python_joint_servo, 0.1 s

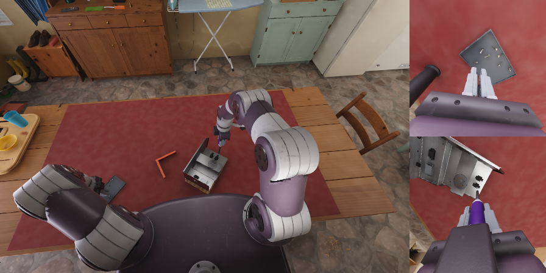R joints -4 34 59 57 1 31 -86, 474 -157 980, 0 1 -100, 100 0 0, 31. L joints 50 70 58 21 7 38 -143, 328 482 820, -2 -14 -99, 100 5 -3, 9. Torso joints 905. Base. Camera 13 -7 1767, 53 -7 -84, -13 -99 0
right.servo_j([-0.074, 0.590, 1.022, 0.991, 0.012, 0.546, -1.507])
right.gripper.move(0.031)
left.servo_j([0.873, 1.221, 1.008, 0.374, 0.117, 0.658, -2.487])
left.gripper.move(0.009)
torso.move(0.905)
base.move(0.000, 0.000, 0.000)

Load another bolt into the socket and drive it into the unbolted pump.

right.servo_j([-0.075, 0.647, 1.028, 0.964, 0.014, 0.504, -1.509])
right.gripper.move(0.021)
left.servo_j([0.893, 1.247, 1.003, 0.353, 0.070, 0.613, -2.705])
left.gripper.move(0.010)
